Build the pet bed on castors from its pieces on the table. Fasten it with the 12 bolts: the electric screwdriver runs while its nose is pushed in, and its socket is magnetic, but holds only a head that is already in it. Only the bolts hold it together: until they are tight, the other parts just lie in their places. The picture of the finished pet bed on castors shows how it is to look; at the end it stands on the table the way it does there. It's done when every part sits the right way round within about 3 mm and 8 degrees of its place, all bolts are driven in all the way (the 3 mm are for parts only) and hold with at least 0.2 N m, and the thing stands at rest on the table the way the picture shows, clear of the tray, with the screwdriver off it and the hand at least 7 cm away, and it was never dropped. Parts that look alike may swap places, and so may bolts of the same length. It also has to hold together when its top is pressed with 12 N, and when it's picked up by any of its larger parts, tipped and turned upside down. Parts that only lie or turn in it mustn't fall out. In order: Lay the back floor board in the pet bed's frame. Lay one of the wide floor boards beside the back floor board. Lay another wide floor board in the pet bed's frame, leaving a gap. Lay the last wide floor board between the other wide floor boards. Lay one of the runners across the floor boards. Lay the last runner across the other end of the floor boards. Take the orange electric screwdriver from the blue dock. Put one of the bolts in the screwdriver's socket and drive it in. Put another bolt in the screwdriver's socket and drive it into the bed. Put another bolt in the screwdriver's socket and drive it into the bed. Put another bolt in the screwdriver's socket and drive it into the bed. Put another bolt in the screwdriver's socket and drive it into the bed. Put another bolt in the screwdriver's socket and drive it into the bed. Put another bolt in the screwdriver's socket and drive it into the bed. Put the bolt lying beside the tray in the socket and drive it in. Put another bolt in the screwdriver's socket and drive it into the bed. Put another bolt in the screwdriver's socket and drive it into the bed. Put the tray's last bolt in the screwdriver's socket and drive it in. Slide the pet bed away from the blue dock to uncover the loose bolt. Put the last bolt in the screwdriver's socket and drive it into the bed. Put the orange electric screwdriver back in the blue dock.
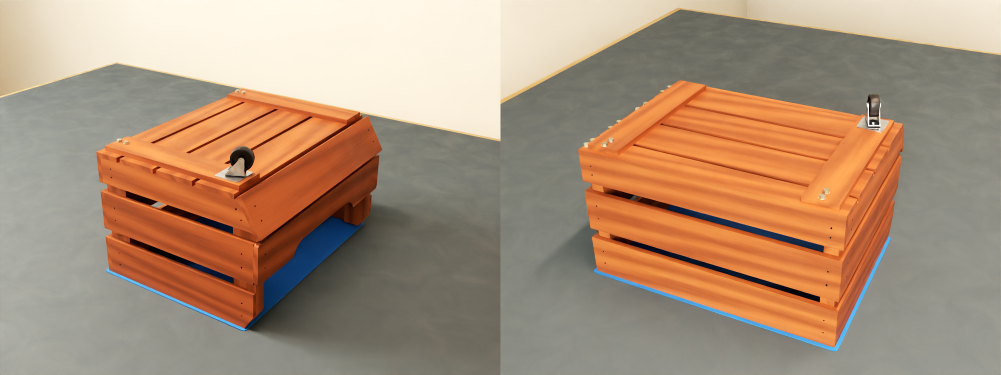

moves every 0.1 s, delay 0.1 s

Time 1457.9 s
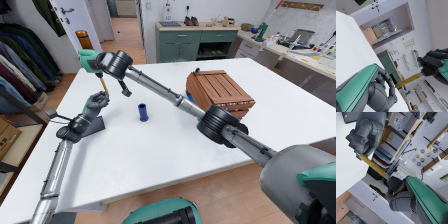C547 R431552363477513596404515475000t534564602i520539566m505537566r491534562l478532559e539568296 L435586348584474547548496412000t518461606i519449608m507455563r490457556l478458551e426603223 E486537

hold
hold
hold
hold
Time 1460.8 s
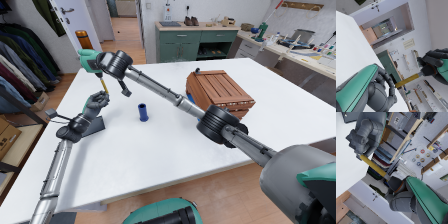C547 R431552363477512596404515475000t534565602i520539566m505537566r491534562l478532559e539568296 L436585348584474547548496412000t517461606i519449608m507455563r490457556l478458551e426603222 E486537

hold
hold
hold
hold
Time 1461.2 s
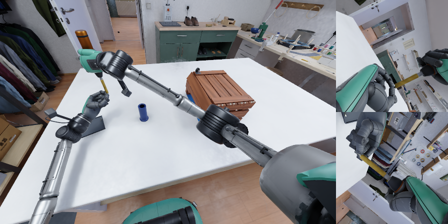C547 R431552363477513596404515475000t534565602i520539566m505537566r491534562l478532559e539568296 L436585348584474547548496412000t517461606i519449608m507455563r490457556l478458551e426603222 E486537

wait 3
Ri501508491
hold
L501498499500500501500t501490495i502510493m500500501l500501501
L501497499t503484490i504515488r500500501
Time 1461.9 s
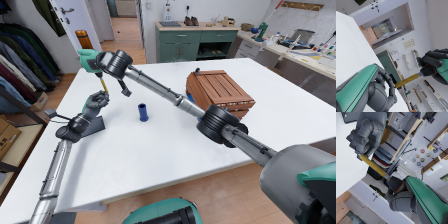C547 R431552363477513596404515475000t534565602i520539566m505537566r491534562l478532559e539568296 L436585348584474547548496412000t517461606i519449608m507455563r490457556l478458551e426603222 E486537

L500495498500500501500t503482489i504517486r499500500
L500494498499500501500l501500499
L500494499m500500499r500500499
L501493499500500501500
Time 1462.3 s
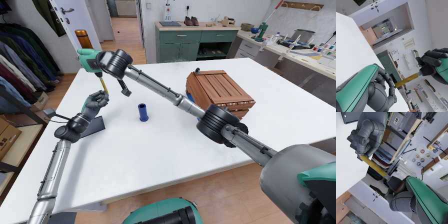C547 R431552363477513596404514475000t534565602i520539566m505537566r491534562l478532559e539568296 L435584348585476547548496412000t517460606i519448608m507455563r489457557l478459552e424602221 E486537

L501494500l500499500
L501495500
hold
L501496499
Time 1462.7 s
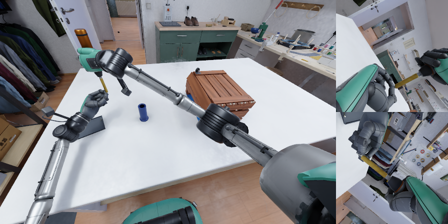C547 R431552363476514596404515475000t534564602i520539566m505537566r491534562l478532559e539567296 L435583348585476547548497412000t517458606i519450607m507455563r490457556l478458551e424602221 E486537

R500502499 Lt503483489i503515489
hold
L502498500
Lt503486490i503514490
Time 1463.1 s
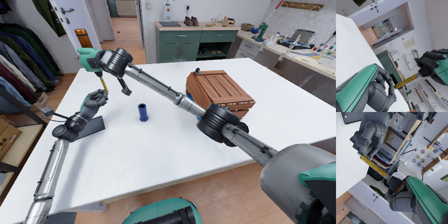C547 R431552363476514596405515474000t534564602i520539566m505537566r491534562l478532559e539567296 L435583347585476547548496412000t517458606i520450607m507455562r490457556l478458551e424602221 E486537

Lt503486491i503513491m500500501l500501500
hold
Li503513490
hold
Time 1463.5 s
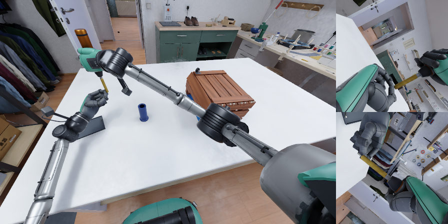C547 R431552363476514596405515474000t534564602i520539566m505537566r491534562l478532559e539567296 L435583347585476547548496412000t517458606i519450608m507455563r490457556l478459551e424602221 E486537

Lr500500501l501500501
hold
L501499500
Rl501508489 L501501500
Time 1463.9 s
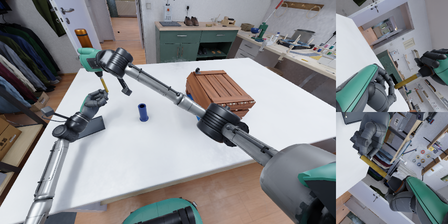C547 R431552363476514596405515474000t534564602i520539566m505537566r491534562l478532559e539567296 L435583347585476547548496412000t517458606i519450607m507455563r490457557l478459552e424602221 E486537

L501503501500500499500t503484489i503516488m500500501
L501504501501500499500t502491493i502508493m499500503r500501502l501500501
L501504501501500499500t501502499i500497499m500501504r500502506l501502506
L501503501t501507500i499492500m500501507r500501505l500501504
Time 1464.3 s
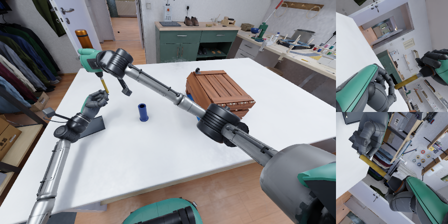C547 R431552363476513596405515474000t534564602i520539566m505537566r491534562l478532559e539568296 L435584348585475547548497412000t517458606i520450607m506456565r490458558l479459553e426603222 E486537

L501503501i499492501
Rl500508489 L500503500499500502500t500505502r500500502l500500502
L500504499499500503500m500500502r500500502
L500506499499500503500m499500502r500500502
